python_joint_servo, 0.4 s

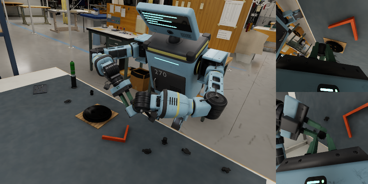R joints 104 37 -82 106 101 -53 48, 479 -6 975, 0 70 -71, 26 -69 -68, 29. L joints 103 25 -81 79 121 -83 128, 480 28 944, -46 -52 -72, 89 -33 -32, 22. Torso joints 422. Base. Camera 1098 475 1466, -72 -51 -47, -61 78 10
right.servo_j([1.821, 0.641, -1.431, 1.853, 1.764, -0.919, 0.834])
right.gripper.move(0.029)
left.servo_j([1.790, 0.433, -1.410, 1.382, 2.110, -1.443, 2.236])
left.gripper.move(0.022)
torso.move(0.422)
base.move(0.000, 0.000, 0.000)

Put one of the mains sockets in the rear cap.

right.servo_j([1.843, 0.633, -1.459, 1.848, 1.771, -0.906, 0.839])
left.gripper.move(0.000)
